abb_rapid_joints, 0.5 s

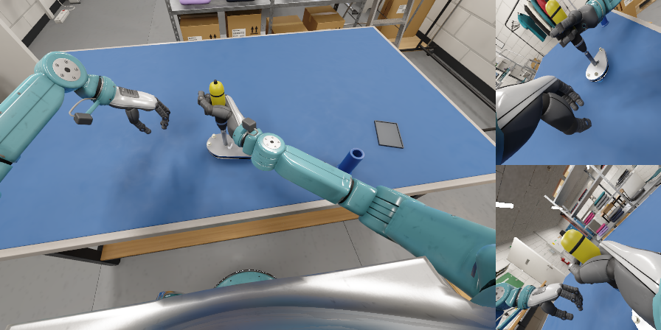R joints 40 18 -56 95 136 16 -10, 565 69 952, 24 97 9, 97 -24 0, 0, tips 36 65 102, 20 37 70, 5 36 69. L joints 67 36 -51 73 86 -72 -47, 591 201 863, 0 -1 -100, -35 94 -1, 30, tips 15 -25 125, 21 -69 125, 4 -70 125. Torso joints 256. Base. Head -8 58. Camera 157 -10 1296, 52 -7 -85, -14 -99 0
T_ROB_R: MoveAbsJ [39.8,18.0,-55.6,94.7,135.8,15.7,-9.7], vmax, fine, tool0;
T_ROB_R: g_MoveTo 0.0;
T_ROB_R: Set_thumb [35.8,65.5,101.9];
T_ROB_R: Set_index [20.0,36.5,70.3];
T_ROB_R: Set_middle [5.4,35.9,68.9];
T_ROB_L: MoveAbsJ [67.2,36.3,-50.8,72.8,86.2,-71.7,-46.6], vmax, fine, tool0;
T_ROB_L: g_MoveTo 29.7;
T_ROB_L: Set_thumb [15.0,-24.7,124.5];
T_ROB_L: Set_index [20.9,-69.1,125.1];
T_ROB_L: Set_middle [3.7,-69.7,125.3];
Set_torso [256.1];
Set_base [0.0,0.0,0.0];
Set_head [-8.1,58.1];

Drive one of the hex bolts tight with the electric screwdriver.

T_ROB_R: MoveAbsJ [38.5,17.2,-54.4,93.9,134.4,14.7,-9.1], vmax, fine, tool0;
T_ROB_R: Set_thumb [33.8,73.5,96.9];
T_ROB_R: Set_index [22.7,45.5,53.3];
T_ROB_R: Set_middle [5.9,45.7,56.6];
T_ROB_L: MoveAbsJ [67.2,36.3,-50.8,72.7,86.2,-71.7,-46.7], vmax, fine, tool0;
T_ROB_L: g_MoveTo 29.9;
T_ROB_L: Set_thumb [15.1,-24.5,124.5];
Set_base [0.2,0.0,0.0];
